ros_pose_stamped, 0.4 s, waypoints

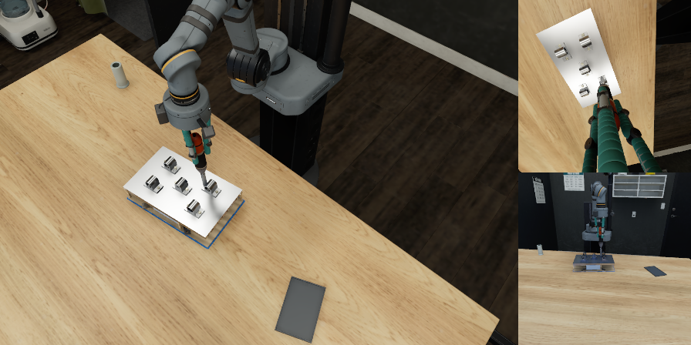R 496 148 237, 0 2 -100, -87 -50 -1, 33. Base. Camera 866 693 1080, -42 -38 -83, -67 74 0
pose: {position: {x: 0.4959, y: 0.1478, z: 0.2374}, orientation: {x: -0.865, y: 0.502, z: 0.005, w: 0.008}}
gripper: {position: 0.0325}
base: {forward: 0.0000, left: 0.0000, turn_left: 0.000}

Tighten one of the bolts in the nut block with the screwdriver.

pose: {position: {x: 0.4990, y: 0.1451, z: 0.2796}, orientation: {x: -0.865, y: 0.501, z: 0.006, w: 0.008}}
gripper: {position: 0.0000}
